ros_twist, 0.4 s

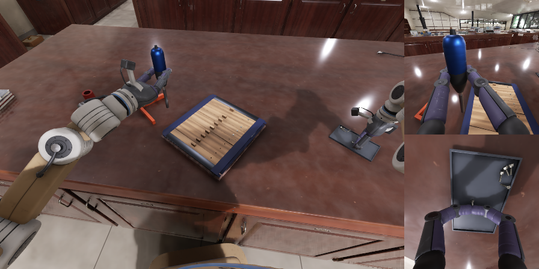R 420 -636 1, 0 0 -100, 60 -80 0, 0, tips 0 -6 128, 0 5 128. L 572 21 265, 78 -62 -6, -62 -79 4, 24, tips 0 -7 151, 0 -47 156. Base. Head -8 50. Camera 103 -12 546, 63 -9 -77, -14 -99 0

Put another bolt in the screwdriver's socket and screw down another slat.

right_twist: {linear: {x: 0.000, y: 0.000, z: 0.010}, angular: {x: 0.00, y: 0.00, z: 0.00}}
right_gripper: {position: 0.000}
right_thumb: {thumb_x: 0.000, thumb_y: 0.002, thumb_z: -0.001}
right_index: {index_x: 0.000, index_y: -0.005, index_z: -0.004}
left_twist: {linear: {x: 0.000, y: -0.001, z: 0.000}, angular: {x: 0.00, y: 0.00, z: 0.00}}
left_gripper: {position: 0.009}
left_thumb: {thumb_x: 0.000, thumb_y: 0.000, thumb_z: 0.000}
left_index: {index_x: 0.000, index_y: 0.000, index_z: 0.000}
cmd_vel: {linear: {x: 0.000, y: 0.000}, angular: {z: 0.000}}
head: {pan: 0.00, tilt: 0.00}
